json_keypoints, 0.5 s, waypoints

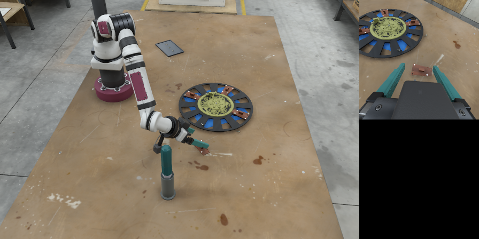R 383 -295 806, 57 42 -70, 62 -79 3, 76. Camera 385 -996 1563, -7 72 -69, 100 10 0
{"arm": {"points": [314.3, -345.9, 890.6, 353.1, -257.2, 804.9, 412.5, -333.0, 807.5]}}

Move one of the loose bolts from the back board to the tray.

{"arm": {"points": [350.6, -276.2, 921.8, 333.4, -215.2, 810.4, 418.7, -243.9, 818.1]}}
